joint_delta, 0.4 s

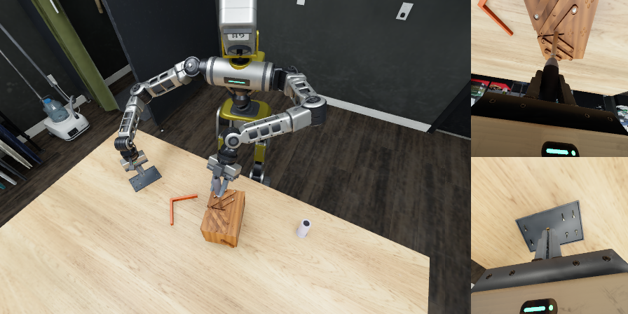R joints 47 63 -58 79 -103 75 -38, 460 -418 56, 6 9 -99, 76 -65 -1, 2. L joints 105 23 -104 88 -102 60 -128, 581 44 275, 51 -17 -84, 32 95 0, 29. Torso joints 425. Base. Camera 969 240 1000, -60 -18 -78, -25 97 -3

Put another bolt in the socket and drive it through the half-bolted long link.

R431501567580637357465498 L492500495500491492504491 B500500500
